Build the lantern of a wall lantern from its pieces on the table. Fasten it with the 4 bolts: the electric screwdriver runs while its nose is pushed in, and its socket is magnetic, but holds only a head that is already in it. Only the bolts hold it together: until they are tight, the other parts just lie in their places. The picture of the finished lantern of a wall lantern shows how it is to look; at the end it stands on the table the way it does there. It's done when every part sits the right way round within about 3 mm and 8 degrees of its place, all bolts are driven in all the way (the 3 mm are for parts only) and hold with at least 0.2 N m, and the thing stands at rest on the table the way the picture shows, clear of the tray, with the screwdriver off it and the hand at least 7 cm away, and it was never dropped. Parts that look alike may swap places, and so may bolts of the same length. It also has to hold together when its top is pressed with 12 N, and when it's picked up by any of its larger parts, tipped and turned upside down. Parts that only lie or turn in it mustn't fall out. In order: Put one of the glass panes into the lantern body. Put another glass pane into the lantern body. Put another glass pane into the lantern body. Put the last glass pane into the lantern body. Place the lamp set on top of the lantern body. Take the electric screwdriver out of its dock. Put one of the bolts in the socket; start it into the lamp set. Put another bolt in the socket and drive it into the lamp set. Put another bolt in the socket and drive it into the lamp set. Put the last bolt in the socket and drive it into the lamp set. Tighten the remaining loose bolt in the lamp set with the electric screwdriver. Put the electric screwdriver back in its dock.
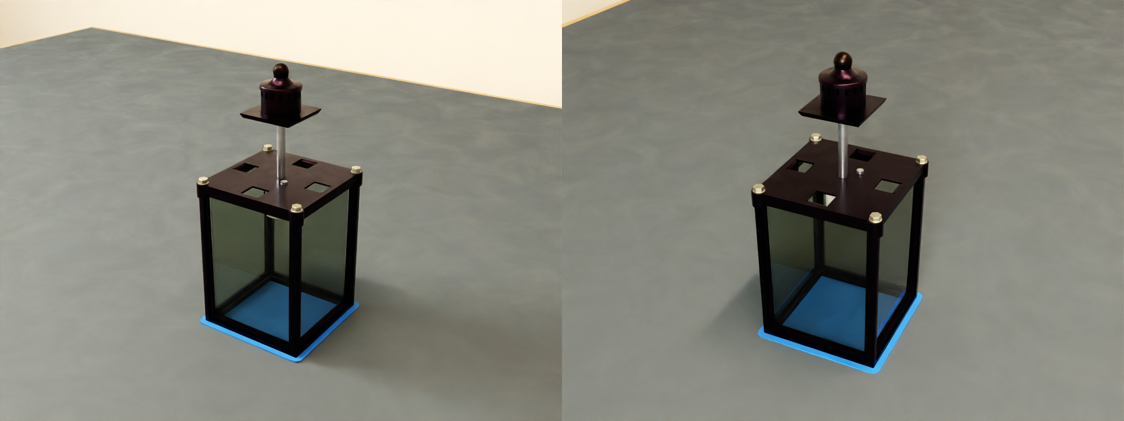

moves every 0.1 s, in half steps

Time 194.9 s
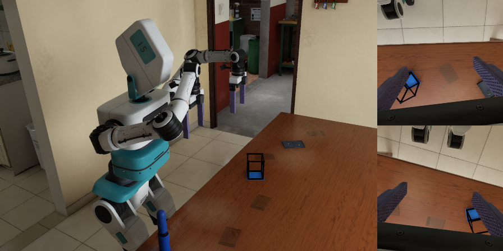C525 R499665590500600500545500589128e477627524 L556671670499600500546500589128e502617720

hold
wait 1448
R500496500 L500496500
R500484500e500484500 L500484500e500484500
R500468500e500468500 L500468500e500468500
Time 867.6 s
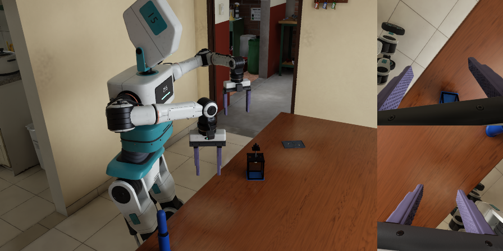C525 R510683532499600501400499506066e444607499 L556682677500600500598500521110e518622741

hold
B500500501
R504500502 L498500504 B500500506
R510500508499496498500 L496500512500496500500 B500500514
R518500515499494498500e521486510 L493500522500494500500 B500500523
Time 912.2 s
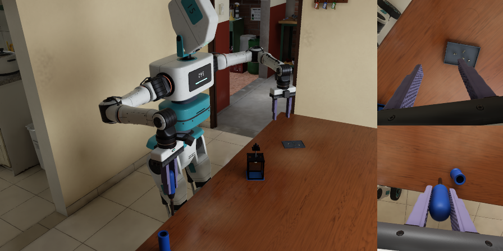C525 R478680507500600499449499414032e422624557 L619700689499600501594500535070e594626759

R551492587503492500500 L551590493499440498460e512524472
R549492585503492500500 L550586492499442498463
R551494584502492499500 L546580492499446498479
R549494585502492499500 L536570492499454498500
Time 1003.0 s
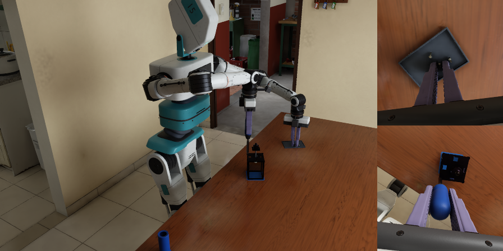C525 R562684622499600500491500400032e508606572 L638738683500600501588500453011e594656743

hold
hold
hold
hold
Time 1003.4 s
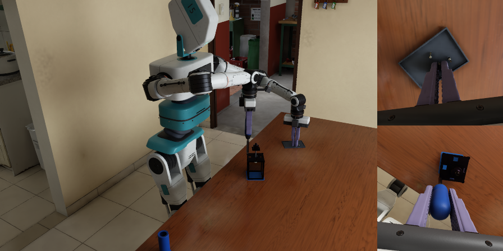C525 R562684622499600500491500400032e508606572 L638738683500600501588500453007e594656743

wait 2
L499498506
L500498514500500500504
L500500514
hold
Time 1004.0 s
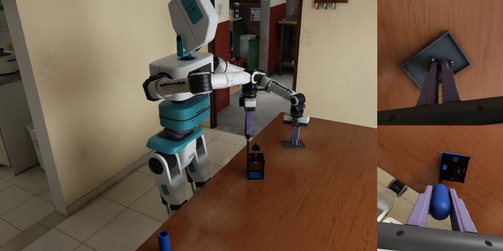C525 R562684622499600500491500400032e508606572 L638738686500600501588500453007e594656745

hold
hold
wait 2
L497498495
L495498489
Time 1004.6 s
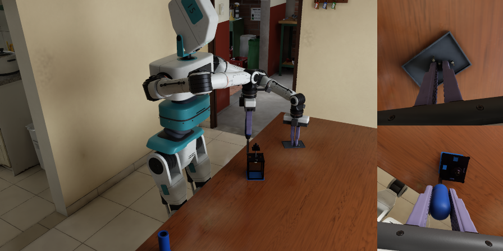C525 R562684622499600500491500400032e508606572 L638738685500600501588500453011e594656745

L495498489
hold
hold
hold
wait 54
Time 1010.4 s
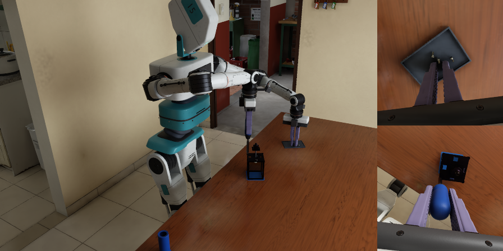C525 R562684622499600500491500400032e508606572 L637737684500600501588500453011e594656744

L500502500500498500500
L500504503
L500506503498498501496
hold
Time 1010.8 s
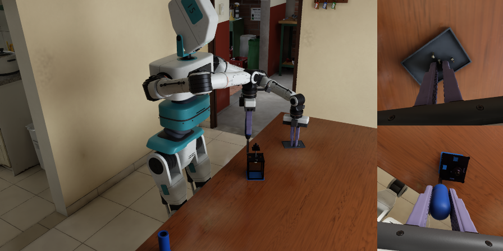C525 R562684622499600500491500400032e508606572 L637738684500600500589500454009e594657744

hold
L503502500500500500497
hold
L500502500
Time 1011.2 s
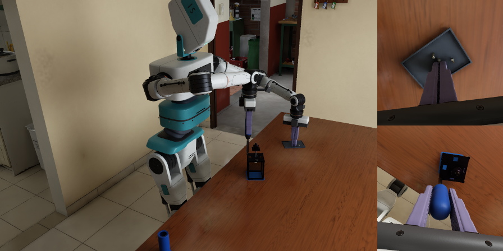C525 R562684622499600500491500400032e508606572 L637738684500600500589501454001e594657744

hold
hold
hold
hold
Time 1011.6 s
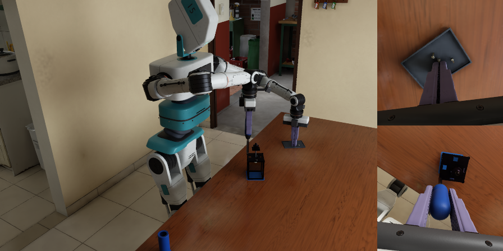C525 R562684622499600500491500400032e508606572 L637738684500600500589500454002e594657744

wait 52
R500500500
R500502500
hold
hold
hold
hold
hold
hold
hold
hold
hold
hold
hold
hold
hold
hold
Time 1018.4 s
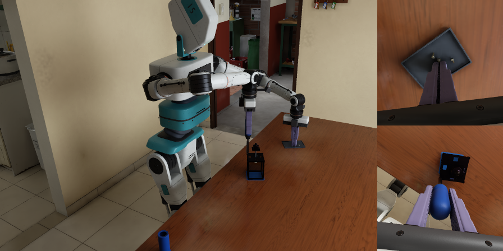C525 R562685622499600500491500400032e508606572 L637738684500600500589500454002e594657744

R502502499 L500496500
R502506499 L501488502
R502508499 L503474500
R500510500 L502464499
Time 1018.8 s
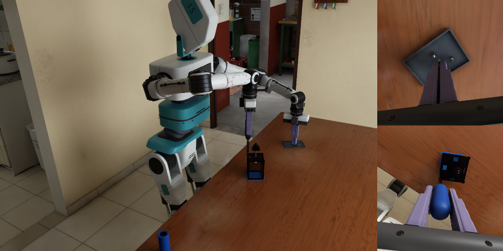C525 R562685622499600500491500400032e508606572 L637734684500600500589500454002e594656745

R500512500 L502460499499506496500
R501514502 L500460497495514489500
L500474493491526480500
R500514500 L498490487486538473500
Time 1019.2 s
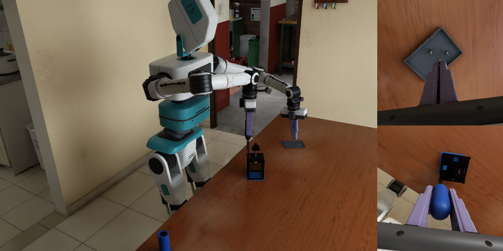C525 R562686622499600500491499400032e508607573 L637727683511599495580488441002e593652751

L492496479484544470500
L485496471484548470500
L479494463484550470500
L474490459482550471500
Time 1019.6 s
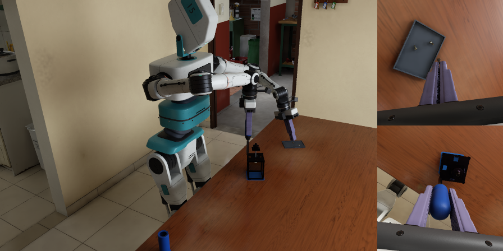C525 R562686622499600500491500400032e508607572 L633725676529592475548463420002e589651762

L471488455482550471500
L467486452483550473500
L463484447483550473500
L459486445484550470500
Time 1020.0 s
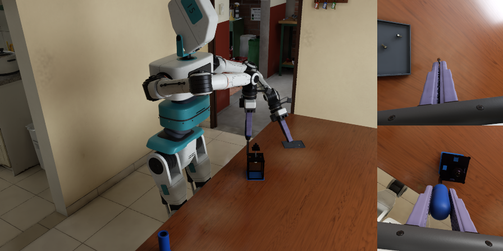C525 R562686622499600500491500400032e508607572 L625722665534581452505447415002e585650768

R502508499 L457486445483550468500
R502504499 L454482444483548468500
R502498499 L448480443483548468500
R503496500 L446482443483548468500
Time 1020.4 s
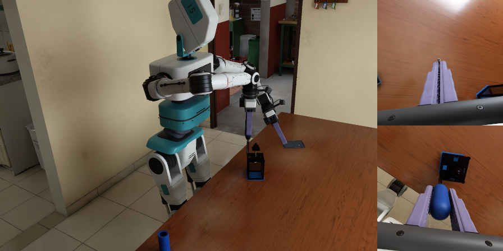C525 R563685622499600500491500400032e508607572 L614718653530565430461441429002e583651771

R503498500 L445482446483546465500
L446480447482546464500
L443478450482546464500
L441478454482544464500
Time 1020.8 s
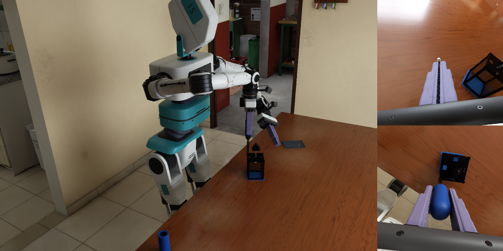C525 R563685622498600500491500400032e508606573 L602713641518547414425450457002e582654769

L437480456482544464500
L435482460482544464500
L437482466484544463500
L436484471485546464500
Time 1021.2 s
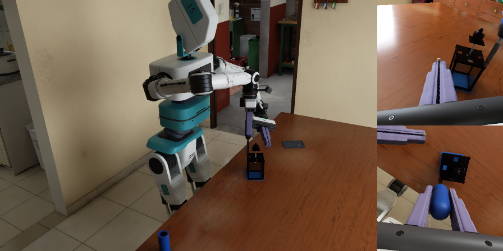C525 R563685622498600500491500400032e508606573 L587709633499533406404472492002e584657766

L441484478486546466500
L443486484487544468500
L448492488489540474500
L456496486492534479500
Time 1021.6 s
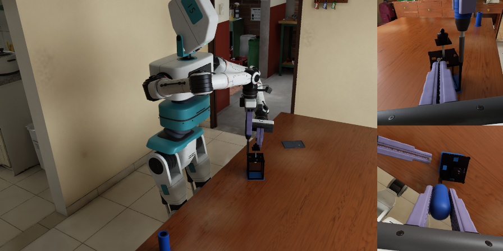C525 R563685622498600500491500400032e508606573 L575707630475527407403495524002e588655760

L466502475495522486500
L477506460498508494500
L483506458
L489506464
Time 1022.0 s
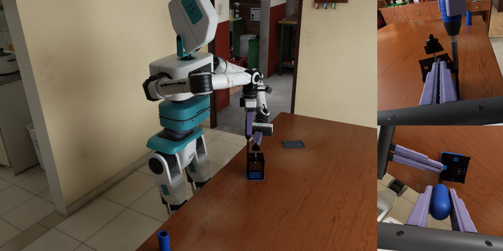C525 R563685622498600500491500400032e508606573 L570708622470527409405500531002e591657752

L494504477
hold
L502500499500500500500
hold
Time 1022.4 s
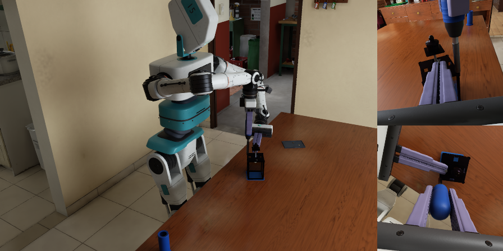C525 R563685622498600500491500400032e508606573 L570708620470527408405500531002e591659749

L500500500
hold
hold
hold
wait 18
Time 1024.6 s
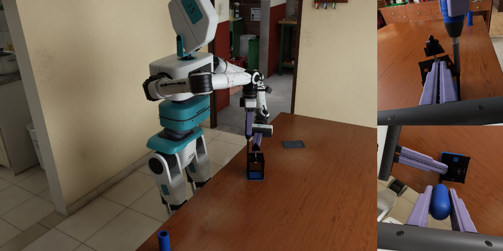C525 R563685622498600500491500400032e508606573 L570708620470527408405500531002e591659749

hold
hold
hold
hold
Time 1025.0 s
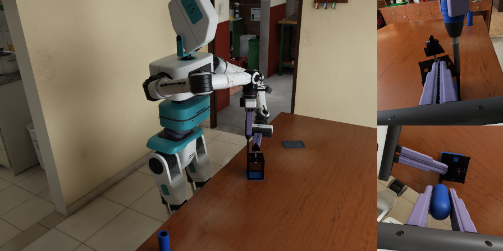C525 R563685622498600500491500400032e508606573 L570708620470527408405500531002e591659749

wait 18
R502502499 L500502500
R502508499 L500506500
R502510499 L500508500
R502506499 L502508499
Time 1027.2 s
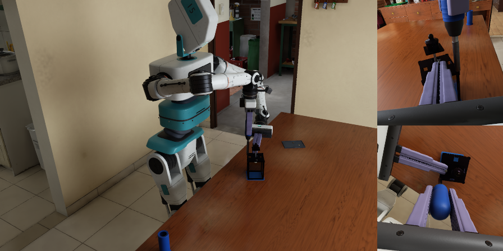C525 R563685622498600500491500400032e508607573 L570709620470527408405500531002e591659749

R502498499 L502506499
R502492499
R502488499
R502480499
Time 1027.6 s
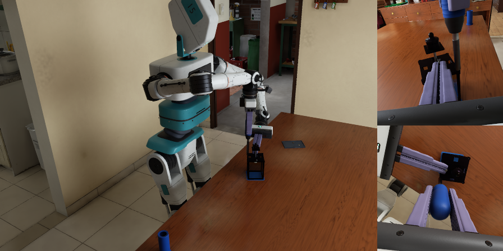C525 R563684622498600500491500400032e508606572 L570710619470527408405500531002e591660749

R500478500
R497480500
R494478509 L500496503
R488478521500500503500 L501486504
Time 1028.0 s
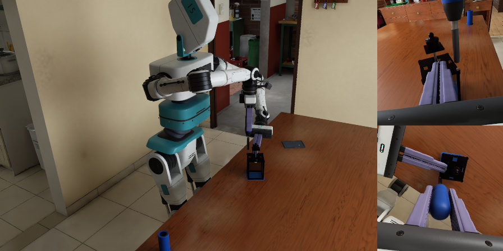C525 R562680622499600500491500400032e507604573 L570710620470527408405500531002e591659749

R479472536499500506500 L505482514
R477460548499500506500e511470526 L509490530
R484456555500500500500 L502496545497502500500
R496456557501498494500 L484500555494502502500
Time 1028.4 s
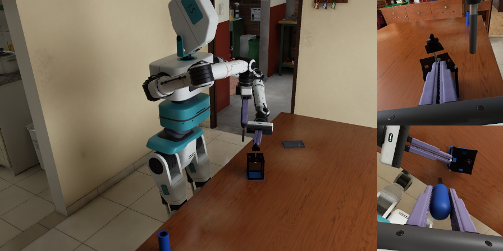C525 R558672632497600499491499400032e509598578 L571707626470527408405500531002e590657755

R501474543501498494500 L467502554492500503500
R500498524 L456500548491500504500
R500510510 L459500539492500503500
L467500530492500503500e478506528
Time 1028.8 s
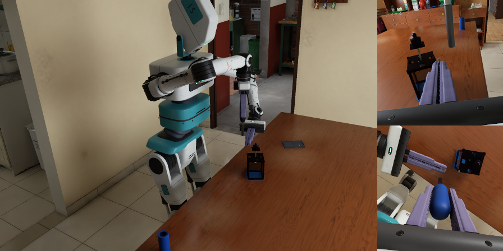C525 R558670638500600500491499400032e511597581 L563707637470521407405500531002e582660766

L479500519
hold
hold
hold
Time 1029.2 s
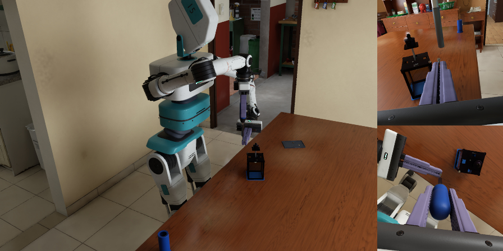C525 R558670638500600500491500400032e511597581 L560707639469519407405500531002e581660768

hold
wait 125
R502504499
R507512500
R512516499
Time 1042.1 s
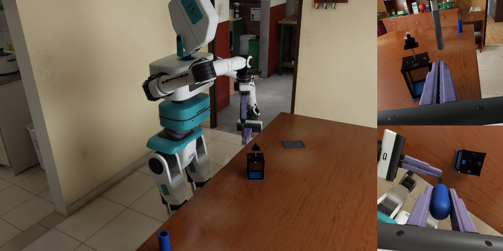C525 R559672638499600500491499400032e512598581 L560707639469519407405500531002e581660768

R510516500
R506514501
R503510500
R502508499
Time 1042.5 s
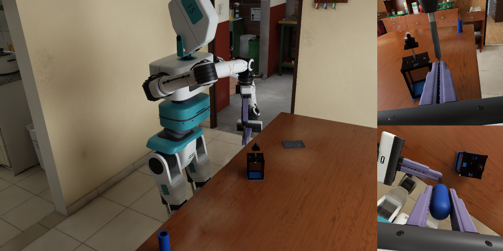C525 R561675638500600500491500400032e513599581 L560707639469519407405500531002e581660768

R499508498
R499508498
R500508500
R500508500
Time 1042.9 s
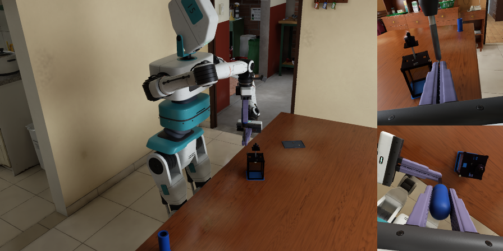C525 R561676638500600500491500400032e513600581 L560708639470520407405500531002e581660768

R500512500 L497494500
R499514498
R499514498
R499512498499500498500
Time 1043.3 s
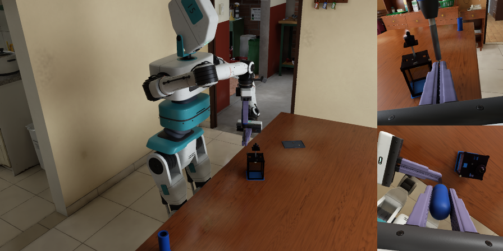C525 R561678638499600500491500400032e513601581 L560708639470520407405500531002e581659768

hold
hold
hold
R500502500
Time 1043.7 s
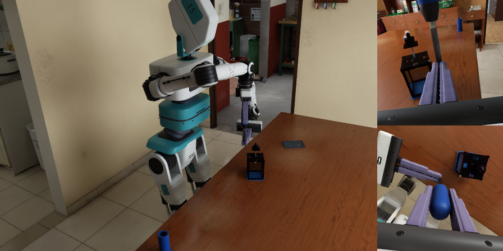C525 R561678638500600500492500400032e513601581 L560708639469520407405500531002e581659768

R500498500
R500496500
hold
hold
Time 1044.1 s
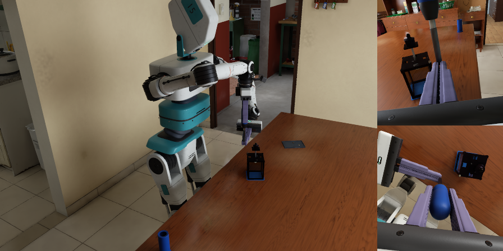C525 R560677638500600499491499400032e513600581 L560708639469519407405500531002e581660768

hold
hold
hold
hold
L500498500
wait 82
L500498500500500500514
hold
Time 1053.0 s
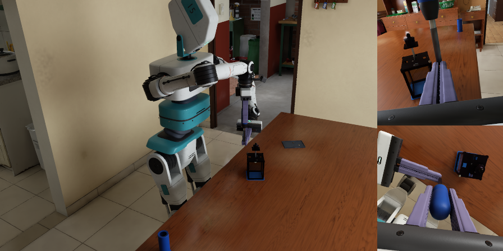C525 R560677638500600499491499400032e513600581 L560708639469520407405500531002e581659768

hold
hold
hold
hold
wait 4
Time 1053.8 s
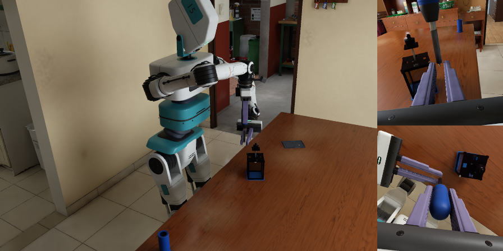C525 R561678638500600499491499400032e513601581 L560707639469519407405500531016e581659768

R500494500 L501500509
R501486502 L507496524
R502478499 L518496533503500498500
R503478498 L530502535507502493500
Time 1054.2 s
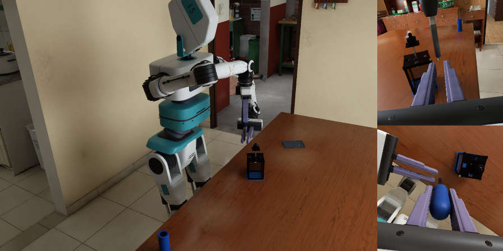C525 R561675638500600499492500400032e513600581 L562707643470520407405500531016e580656771

R508484490502500499500 L544510535517504486500
R516492477502500496500 L562518537527504479500
R526498464503502493500 L576522542532506475500
R538500456503502491500 L585526548537508472500e516442501
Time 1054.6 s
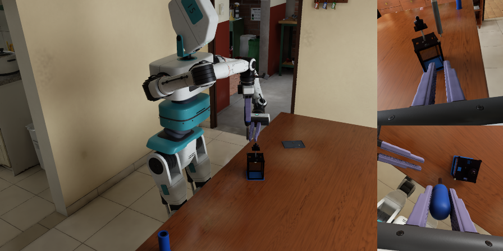C525 R564673633503600501491501400032e511600578 L575710652471540413407508535016e584644773

R550500446502502486500 L591526554539508473500
R559500434503502483500 L594524559541508471500
R556500427502502486500 L594524559542510473500
R543500421499502496500 L593528557542512473500
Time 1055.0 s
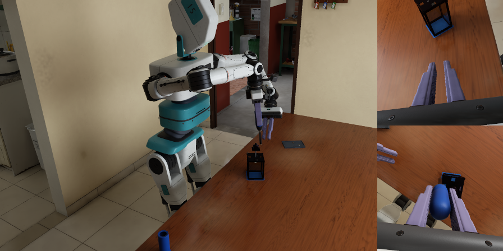C525 R576674619513599503490505401032e507604573 L595715664477570432412515545016e586634772

R525502424497500507500 L592528558543514475500
R505506431496498515500 L591526561543514475500
R495514447494498516500 L591524561542514476500e526480457
R494522467495498513500 L588520560543516477500
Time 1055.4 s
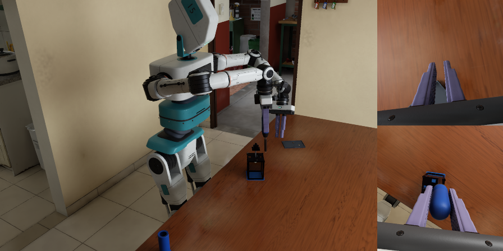C525 R579676604504600501490502400032e508606572 L615721678487590459420514558016e591631765

R496528483496498508500 L587520559544518479500
R498528494 L586520557543516482500
R500520500 L576518547537514486495
L557522536529512489500
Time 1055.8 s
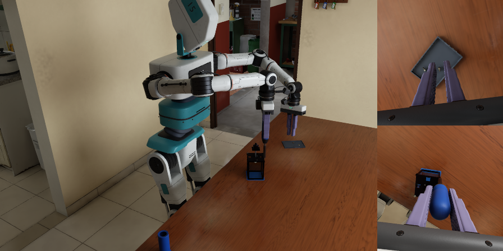C525 R578682602501600499491499400032e509608573 L634725690496599490429504570016e597629753

L535530522519510492500
L515536507509506496500
L503530500e505506482
L499514498
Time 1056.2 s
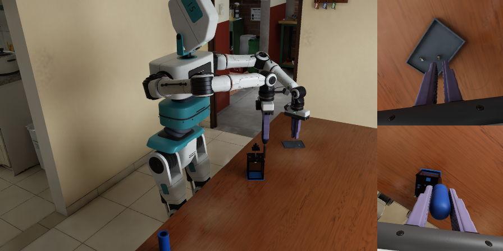C525 R578682602501600499491500400032e509608572 L639731693499600499432500573011e599631747

hold
hold
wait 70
R498500501
R497502500
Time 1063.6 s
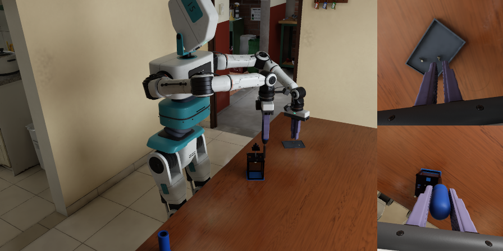C525 R578682602501600500491500400032e509608572 L639732693500600499432500573011e599631746

R496504501
R498504501
R500504500
R500504500
